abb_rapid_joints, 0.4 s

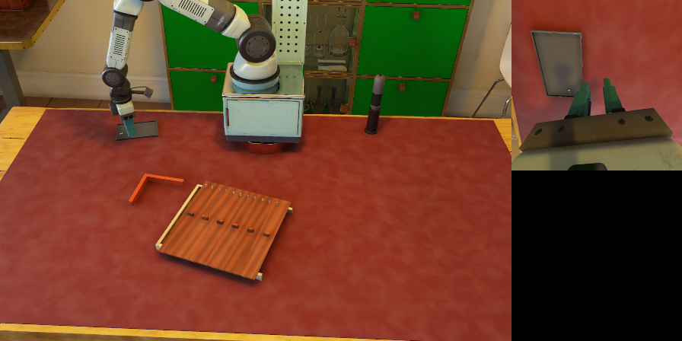R joints 77 50 -5 112 5 22 -21, 61 -453 67, -4 5 -100, 90 44 -1, 26. Camera 1525 58 1129, -77 -4 -64, -5 100 -1
MoveAbsJ [77.1,50.0,-4.7,112.1,5.3,21.8,-21.3], vmax, fine, tool0;
g_MoveTo 26.2;

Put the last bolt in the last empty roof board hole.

MoveAbsJ [86.2,54.2,-3.8,106.5,6.8,19.6,-23.8], vmax, fine, tool0;
